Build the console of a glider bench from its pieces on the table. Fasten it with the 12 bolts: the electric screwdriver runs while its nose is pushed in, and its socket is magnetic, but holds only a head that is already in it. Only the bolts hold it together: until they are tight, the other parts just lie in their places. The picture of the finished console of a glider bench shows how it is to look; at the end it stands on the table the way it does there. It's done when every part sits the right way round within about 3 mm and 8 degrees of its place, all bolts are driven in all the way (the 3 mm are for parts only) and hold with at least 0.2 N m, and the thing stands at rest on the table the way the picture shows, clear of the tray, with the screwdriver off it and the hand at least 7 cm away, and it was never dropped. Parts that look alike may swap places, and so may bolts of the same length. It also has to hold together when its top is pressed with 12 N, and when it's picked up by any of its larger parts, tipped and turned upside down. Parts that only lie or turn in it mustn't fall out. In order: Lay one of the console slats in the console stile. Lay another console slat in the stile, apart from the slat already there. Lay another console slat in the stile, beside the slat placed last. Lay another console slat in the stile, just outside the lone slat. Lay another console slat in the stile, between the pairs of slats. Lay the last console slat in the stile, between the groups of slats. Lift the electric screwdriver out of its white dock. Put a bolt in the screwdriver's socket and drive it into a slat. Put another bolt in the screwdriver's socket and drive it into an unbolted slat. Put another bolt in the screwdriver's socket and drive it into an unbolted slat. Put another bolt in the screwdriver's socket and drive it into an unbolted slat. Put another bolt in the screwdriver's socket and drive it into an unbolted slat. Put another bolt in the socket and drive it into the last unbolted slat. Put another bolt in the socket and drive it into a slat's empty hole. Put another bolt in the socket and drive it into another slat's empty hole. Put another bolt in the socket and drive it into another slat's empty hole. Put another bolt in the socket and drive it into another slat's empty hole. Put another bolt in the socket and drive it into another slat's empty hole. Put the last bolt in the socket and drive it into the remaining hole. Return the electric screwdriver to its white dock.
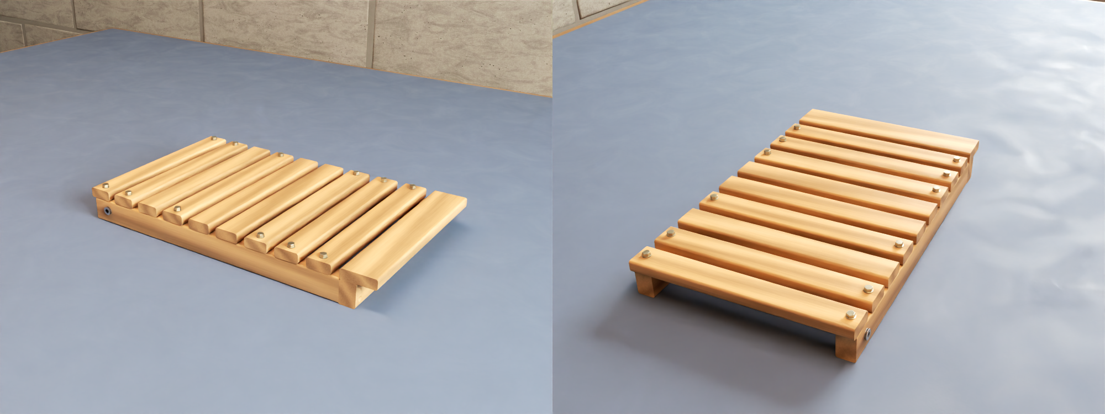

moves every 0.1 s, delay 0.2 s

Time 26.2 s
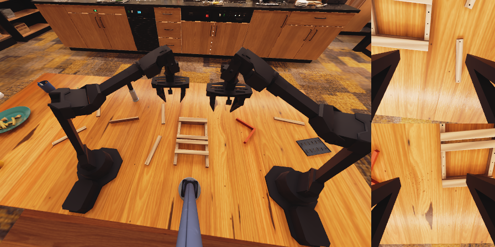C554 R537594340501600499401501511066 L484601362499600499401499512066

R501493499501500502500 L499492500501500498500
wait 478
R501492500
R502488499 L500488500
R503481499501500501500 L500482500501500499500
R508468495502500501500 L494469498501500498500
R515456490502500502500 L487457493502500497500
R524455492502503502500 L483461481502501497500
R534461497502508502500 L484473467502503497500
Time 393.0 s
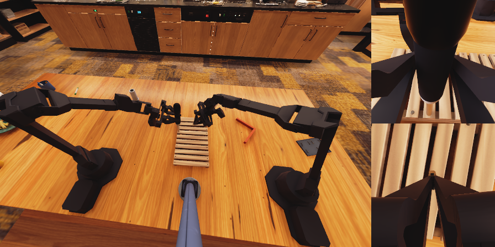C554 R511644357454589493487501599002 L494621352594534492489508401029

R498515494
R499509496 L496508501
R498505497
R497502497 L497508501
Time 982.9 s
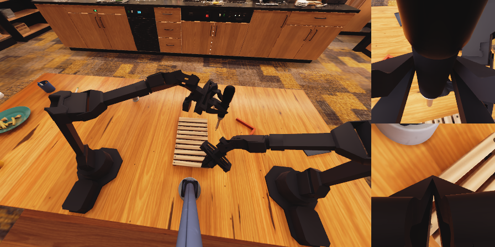C554 R518646299449585484430470564000 L538585332583547469462506408029

hold
hold
hold
hold
hold
hold
hold
hold
hold
R497492501
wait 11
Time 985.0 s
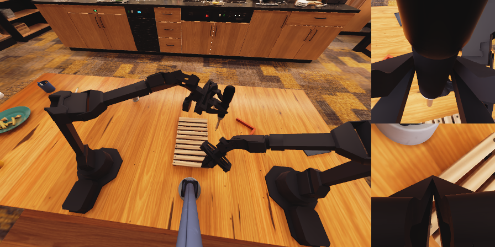C554 R518646299449585484430470564000 L538585332583547469462506408029

hold
hold
hold
hold
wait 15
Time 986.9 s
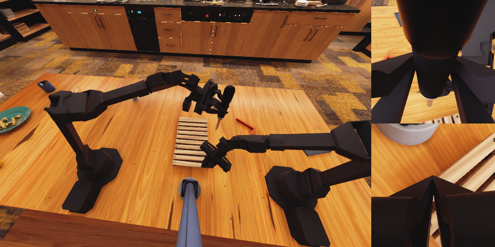C554 R518646299449585484430470564000 L538585332583547469462506408029

hold
hold
hold
hold
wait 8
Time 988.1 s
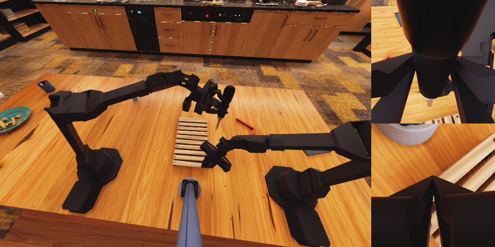C554 R518646299449585484430470564000 L538585332583547469462506408029

hold
hold
hold
hold
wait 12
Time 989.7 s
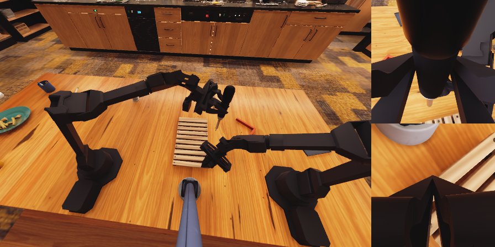C554 R518646299449585484430470564000 L538585332583547469462506408029

hold
hold
hold
hold
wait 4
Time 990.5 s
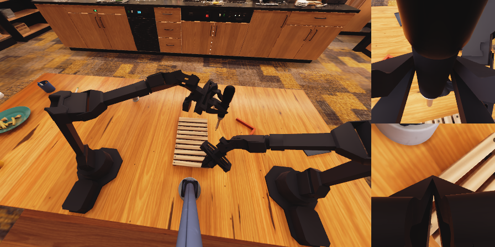C554 R518646299449585484430470564000 L538585332583547469462506408029

hold
hold
hold
hold
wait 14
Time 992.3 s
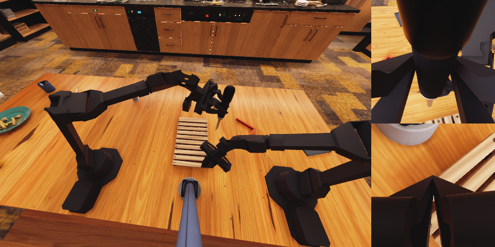C554 R518646299449585484430470564000 L538585332583547469462506408029

hold
hold
hold
hold
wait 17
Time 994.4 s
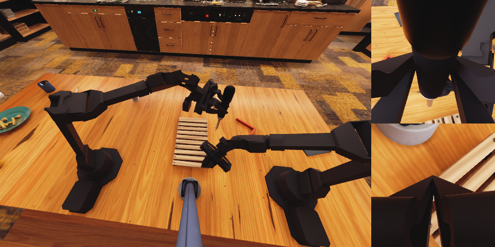C554 R518646299449585484430470564000 L538585332583547469462506408029

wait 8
R497491501501501502540
R496485501500503502540
R494479501499506502540
R493476502498511501540
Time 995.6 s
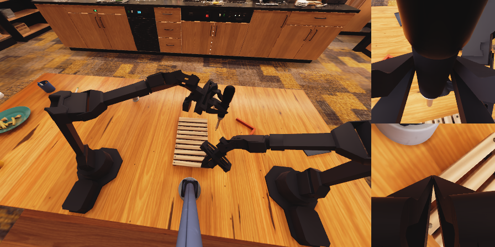C554 R518646299449585484430470565005 L538585332583547469462506408029

R493476503497516500540
R493480505495523498500
R493482506494528498500
R493484508493532498500
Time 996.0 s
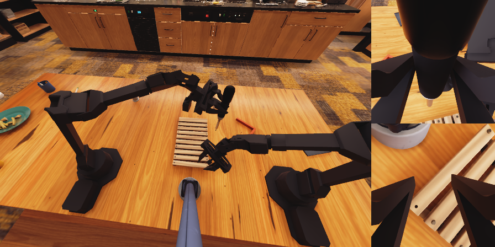C554 R518644300451586488440476576041 L538585332583547469462506408029

R492485508494533499500
R490488509494534500500
R489492509495534500500
R489495508495531502500
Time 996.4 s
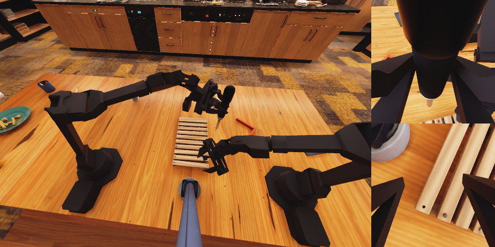C554 R518643302454589497472489595058 L538585332583547469462506408029

R491500508496527502500
R496507507498517502500
R501514507500509501500
R505516506
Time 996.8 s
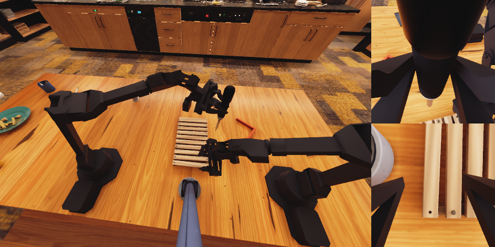C554 R516644304456589507508496600058 L538585332583547469462506408029

R506515505
R504510505
R502506504
R501504503
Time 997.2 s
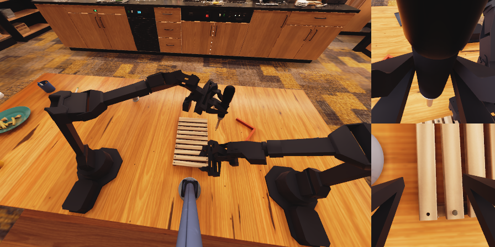C554 R518649305456589509512496599058 L538585332583547469462506408029

R500502502
hold
hold
R498495501500500502500
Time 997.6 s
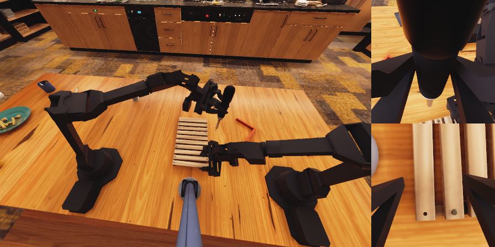C554 R518651306456589509512496599058 L538585332583547469462506408029

R497492501501500503500
R496491501
hold
hold
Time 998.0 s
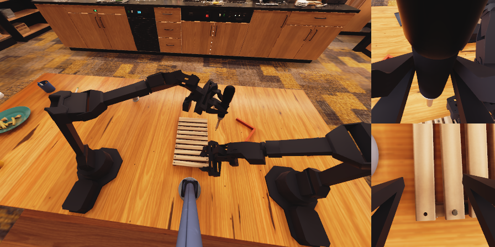C554 R518651306456589509512496599058 L538585332583547469462506408029

hold
hold
hold
hold
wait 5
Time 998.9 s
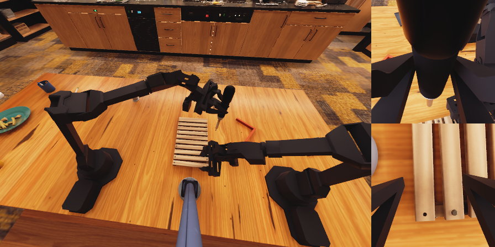C554 R518651306456589509512496599058 L538585332583547469462506408029

hold
hold
hold
hold
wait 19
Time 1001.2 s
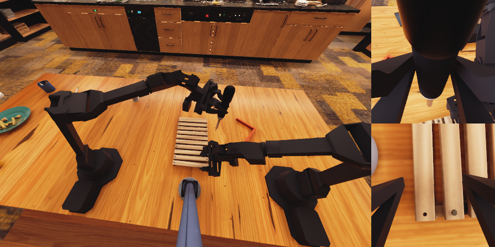C554 R518651306456589509512496599058 L538585332583547469462506408029

hold
hold
hold
hold
hold
